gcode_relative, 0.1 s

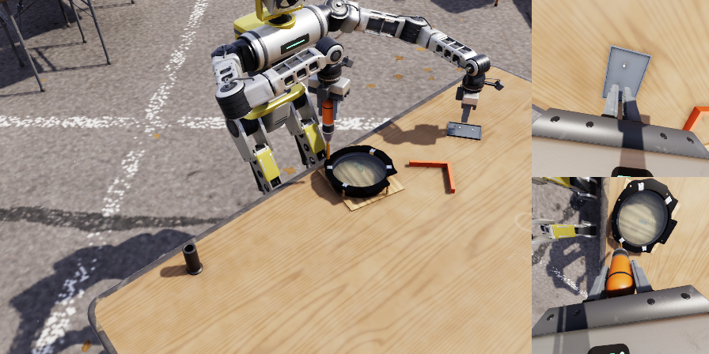R 370 -93 271, 0 0 -100, 94 35 0, 36. L 505 431 55, 0 -1 -100, 55 -84 1, 9. Base. Camera 1278 -940 1188, -61 40 -68, 61 79 -8

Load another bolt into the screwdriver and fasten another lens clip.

T1 G91 G1 X0.0 Y0.0 Z0.0 A0.0 B0.0 C0.0 S26.3
T2 G91 G1 X0.1 Y0.2 Z-2.9 A0.0 B0.0 C0.0 S9.3
